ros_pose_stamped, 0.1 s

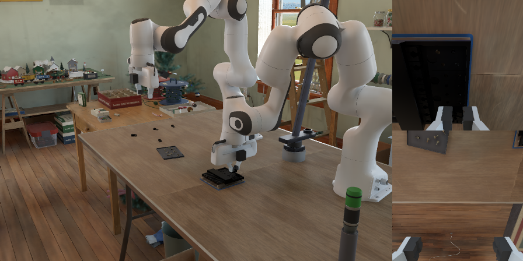R 585 -259 325, 0 0 -100, 0 100 0, 80. L 350 27 47, -1 0 -100, -100 -3 0, 11. Camera 1202 1146 635, -50 -82 -30, -85 52 -2
right_pose: {position: {x: 0.5846, y: -0.2585, z: 0.3247}, orientation: {x: -0.002, y: 1.000, z: -0.002, w: 0.000}}
right_gripper: {position: 0.0800}
left_pose: {position: {x: 0.3502, y: 0.0273, z: 0.0469}, orientation: {x: 0.718, y: -0.696, z: -0.003, w: 0.000}}
left_gripper: {position: 0.0112}

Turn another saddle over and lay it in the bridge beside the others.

right_pose: {position: {x: 0.5846, y: -0.2586, z: 0.3248}, orientation: {x: -0.001, y: 1.000, z: -0.002, w: 0.000}}
left_pose: {position: {x: 0.3492, y: 0.0278, z: 0.0459}, orientation: {x: 0.718, y: -0.696, z: 0.001, w: -0.001}}
left_gripper: {position: 0.0068}
